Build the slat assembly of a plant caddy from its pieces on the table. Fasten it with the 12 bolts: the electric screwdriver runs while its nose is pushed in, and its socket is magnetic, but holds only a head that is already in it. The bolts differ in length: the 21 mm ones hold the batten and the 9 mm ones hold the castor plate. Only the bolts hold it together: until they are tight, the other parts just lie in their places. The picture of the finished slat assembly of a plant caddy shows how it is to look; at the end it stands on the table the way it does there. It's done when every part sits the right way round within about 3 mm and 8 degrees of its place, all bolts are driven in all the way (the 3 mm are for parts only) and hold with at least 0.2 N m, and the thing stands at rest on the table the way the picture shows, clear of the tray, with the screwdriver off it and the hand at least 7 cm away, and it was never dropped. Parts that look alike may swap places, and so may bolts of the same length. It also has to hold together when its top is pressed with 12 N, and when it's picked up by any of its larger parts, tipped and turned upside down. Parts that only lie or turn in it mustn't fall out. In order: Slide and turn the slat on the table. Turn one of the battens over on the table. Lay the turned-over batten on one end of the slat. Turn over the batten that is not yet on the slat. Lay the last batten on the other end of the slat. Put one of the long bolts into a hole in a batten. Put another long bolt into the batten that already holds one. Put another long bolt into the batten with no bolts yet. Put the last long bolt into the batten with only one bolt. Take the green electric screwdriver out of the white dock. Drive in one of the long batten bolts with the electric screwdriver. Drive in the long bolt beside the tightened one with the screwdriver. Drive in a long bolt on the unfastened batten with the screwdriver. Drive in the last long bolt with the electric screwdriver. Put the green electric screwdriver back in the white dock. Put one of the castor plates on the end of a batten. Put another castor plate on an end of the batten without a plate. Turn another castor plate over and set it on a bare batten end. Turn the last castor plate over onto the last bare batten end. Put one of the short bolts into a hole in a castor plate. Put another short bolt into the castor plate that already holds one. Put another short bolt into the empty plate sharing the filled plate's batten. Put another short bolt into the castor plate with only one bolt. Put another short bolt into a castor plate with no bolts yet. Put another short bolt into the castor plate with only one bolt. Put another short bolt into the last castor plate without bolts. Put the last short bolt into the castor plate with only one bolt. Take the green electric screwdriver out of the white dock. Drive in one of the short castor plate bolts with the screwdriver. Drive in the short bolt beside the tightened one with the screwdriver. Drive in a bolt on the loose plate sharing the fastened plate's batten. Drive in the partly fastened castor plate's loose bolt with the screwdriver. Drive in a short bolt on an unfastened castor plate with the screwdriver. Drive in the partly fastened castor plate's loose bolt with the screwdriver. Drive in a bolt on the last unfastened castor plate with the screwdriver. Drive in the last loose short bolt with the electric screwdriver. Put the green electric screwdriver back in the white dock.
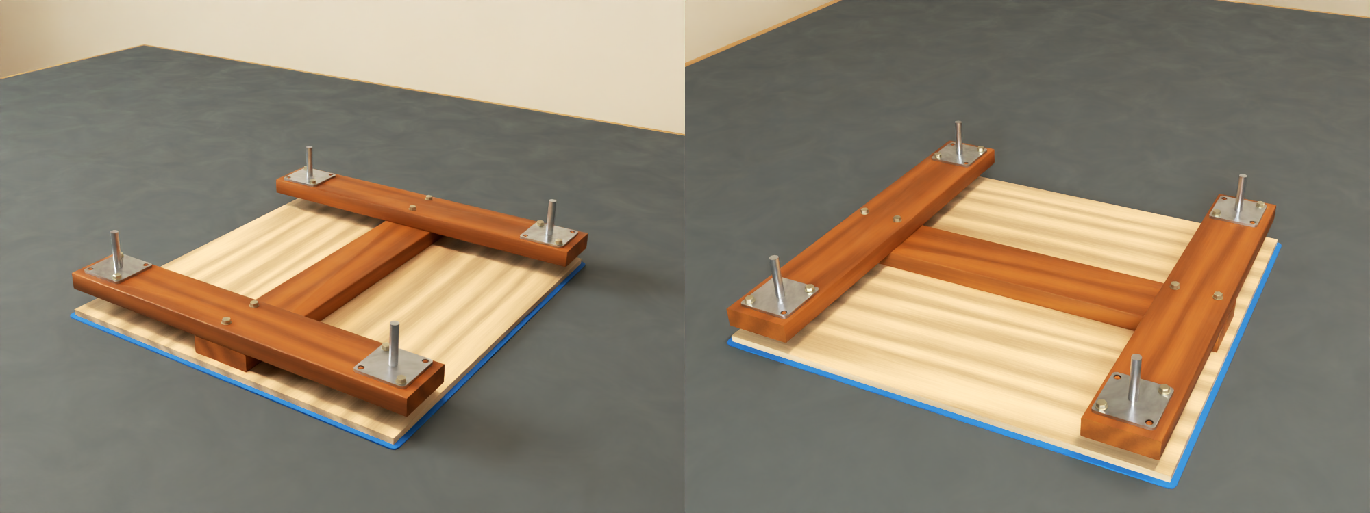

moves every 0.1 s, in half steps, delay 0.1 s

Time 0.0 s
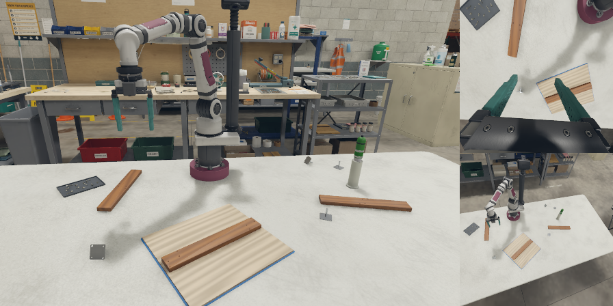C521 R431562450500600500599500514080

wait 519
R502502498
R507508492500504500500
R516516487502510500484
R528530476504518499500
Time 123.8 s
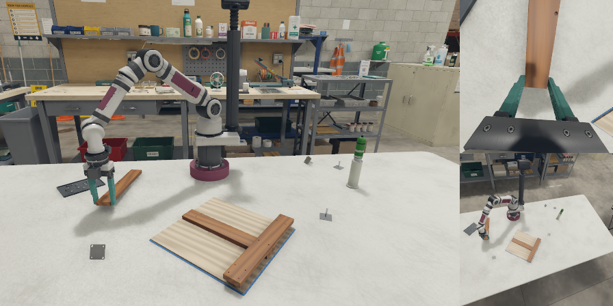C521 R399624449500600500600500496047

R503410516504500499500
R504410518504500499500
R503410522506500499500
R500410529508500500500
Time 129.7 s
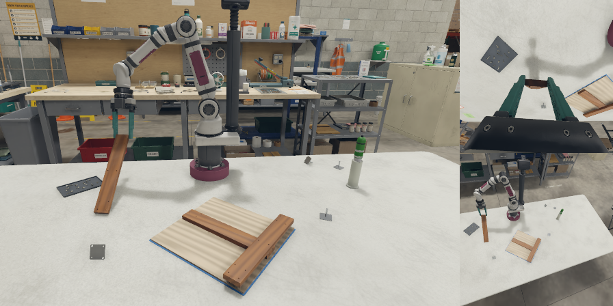C521 R401587500499596474600500495047

R503578554528500498490
R503578544524498499490
R503576534518498500490
R501570526515498501490
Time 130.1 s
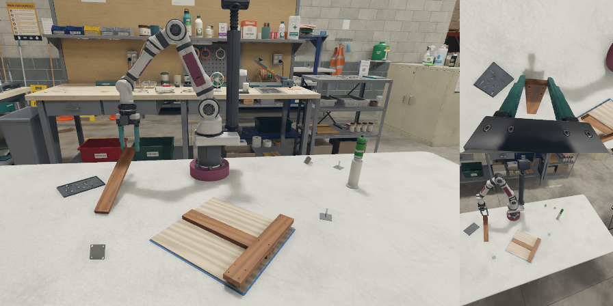C521 R402603511500600490600500496047

R500564520512498500500
R499556516510498500500
R500548512508498500500
R500540508
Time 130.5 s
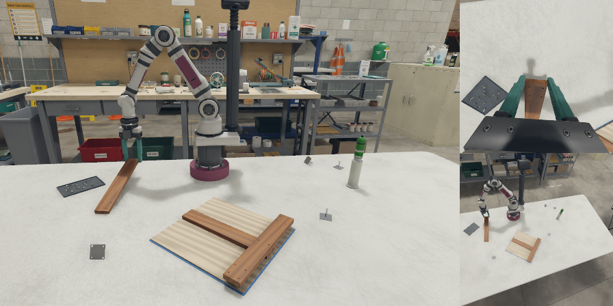C521 R402617515500600497600500496047

R499536506504500501500
R499532506504500501500
R499528504
R500524502
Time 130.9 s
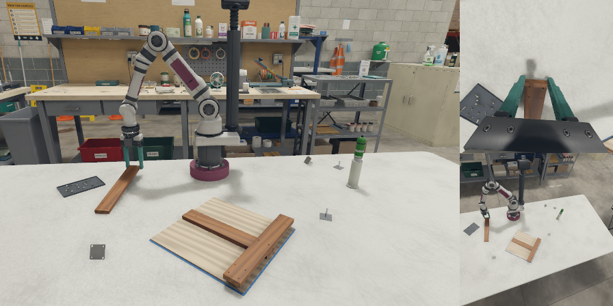C521 R402625516500600499600500496046

R500520500502500500500
R500516500
R500512502
R500510502
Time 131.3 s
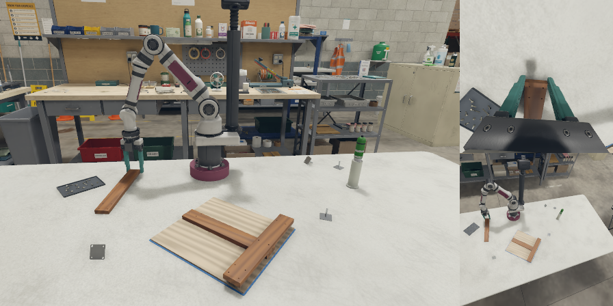C521 R402629516500600499600500496046

R500508500
R500506500
hold
R500502500502498500500
